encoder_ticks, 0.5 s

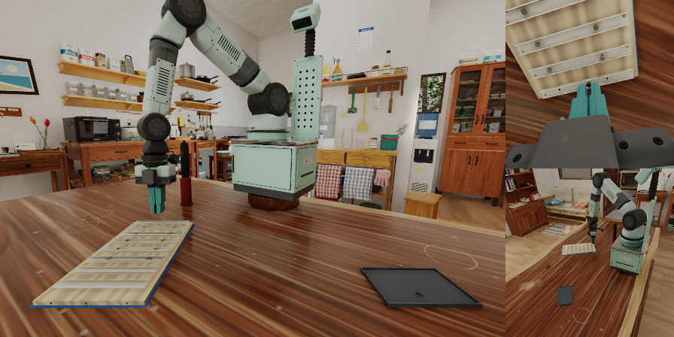R joints 21 49 2 120 -2 10 -48, 381 -160 55, 2 2 -100, 51 -86 0, 5. Camera 739 405 270, -82 -55 -16, -56 83 1
2291,2611,2072,3410,2024,2163,1497,5

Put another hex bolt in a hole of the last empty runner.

2354,2652,2092,3367,1983,2159,1440,5
